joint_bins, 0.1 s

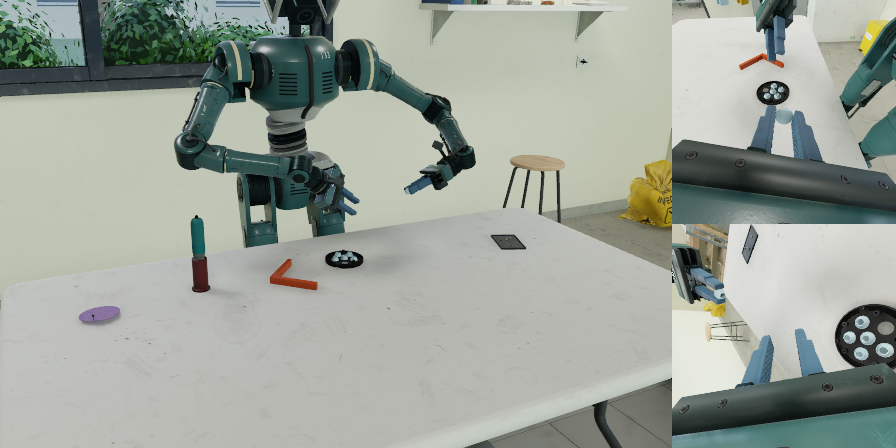R joints 46 35 -76 101 -92 40 12, 387 33 918, -2 79 -61, 55 -50 -67, 28. L joints 10 62 -32 93 -49 67 -114, 369 237 939, 0 -92 -40, -97 10 -23, 21. Torso joints 494. Base. Camera 1935 -759 1491, -85 40 -34, 43 90 1

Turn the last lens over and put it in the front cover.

116 127 141 125 154 126 108 66 129 118 128 130 131 125 129 40 128 128 128 128
